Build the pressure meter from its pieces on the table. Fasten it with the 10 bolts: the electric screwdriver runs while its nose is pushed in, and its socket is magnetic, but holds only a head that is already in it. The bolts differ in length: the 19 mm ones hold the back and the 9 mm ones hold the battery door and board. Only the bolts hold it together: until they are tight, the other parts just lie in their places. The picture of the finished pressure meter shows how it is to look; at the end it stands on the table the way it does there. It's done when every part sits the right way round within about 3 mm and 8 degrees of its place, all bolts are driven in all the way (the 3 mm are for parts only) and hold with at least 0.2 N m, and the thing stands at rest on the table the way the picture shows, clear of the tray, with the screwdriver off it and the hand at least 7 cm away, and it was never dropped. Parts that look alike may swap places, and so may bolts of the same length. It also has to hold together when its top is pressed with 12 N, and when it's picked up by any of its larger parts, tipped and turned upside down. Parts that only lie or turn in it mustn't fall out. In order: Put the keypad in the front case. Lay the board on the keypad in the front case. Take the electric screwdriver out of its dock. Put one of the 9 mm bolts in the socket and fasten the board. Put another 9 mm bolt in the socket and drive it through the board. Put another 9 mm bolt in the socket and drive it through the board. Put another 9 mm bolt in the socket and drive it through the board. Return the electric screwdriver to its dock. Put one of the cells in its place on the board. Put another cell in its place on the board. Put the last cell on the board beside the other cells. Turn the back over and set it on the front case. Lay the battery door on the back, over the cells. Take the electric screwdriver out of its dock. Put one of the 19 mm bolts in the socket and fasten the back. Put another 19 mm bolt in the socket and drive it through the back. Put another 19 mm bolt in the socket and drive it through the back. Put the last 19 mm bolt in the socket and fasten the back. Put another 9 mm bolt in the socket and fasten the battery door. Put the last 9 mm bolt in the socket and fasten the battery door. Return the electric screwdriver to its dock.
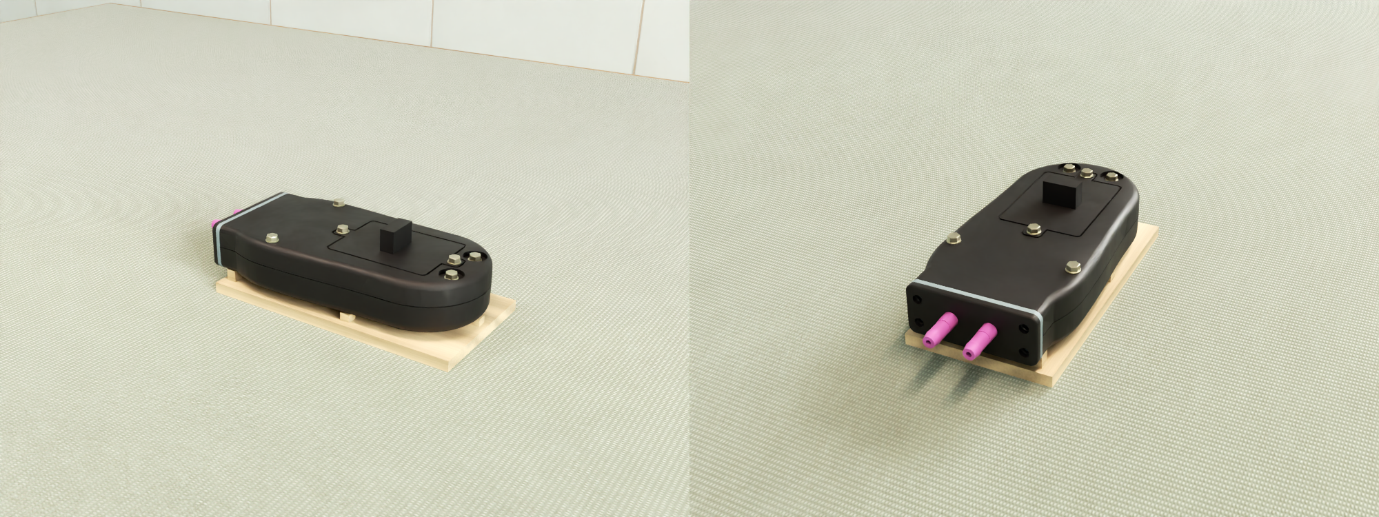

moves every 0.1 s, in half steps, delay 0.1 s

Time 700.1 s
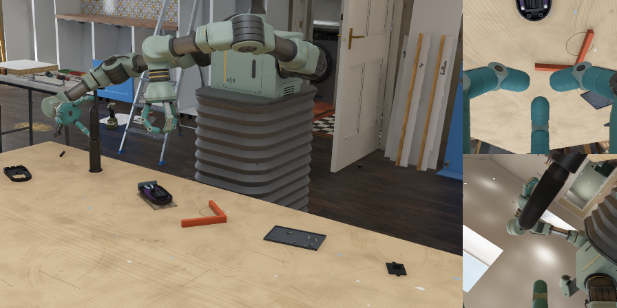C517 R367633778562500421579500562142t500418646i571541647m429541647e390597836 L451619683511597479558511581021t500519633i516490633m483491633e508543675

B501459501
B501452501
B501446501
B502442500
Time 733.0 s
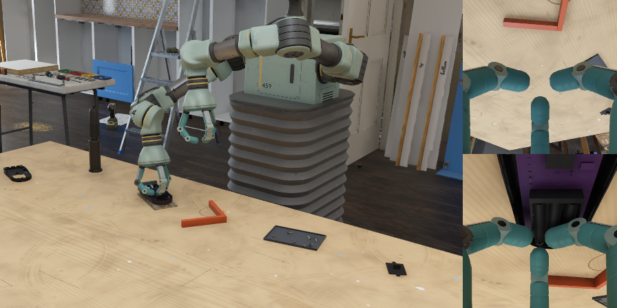C517 R448666679513596474599486500018t500482632i514508631m485508632e430619763 L482618658511597479558511581021t500519633i516490633m483491633e540543649

Ri505503501
Ri504503502
R502492502i504502502
R502480502
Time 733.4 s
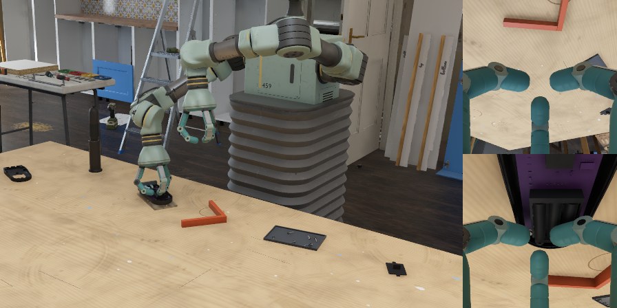C517 R448666679513596474599486500022t500481632i517510632m484509632e430619763 L482618658511597479558511581021t500519633i516490633m483491633e540543649

R502468502
R500454500i500500501
R500450500i498499499
R502450502i497499499
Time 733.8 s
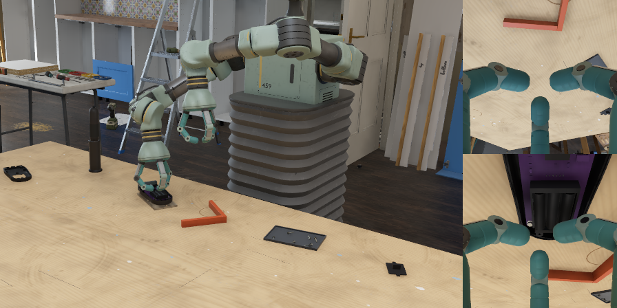C517 R448660679513596474599486500023t500481632i518510633m484509632e429616763 L482618658511597479558511581021t500519633i516490633m483491633e540543649

R502460502
hold
hold
hold
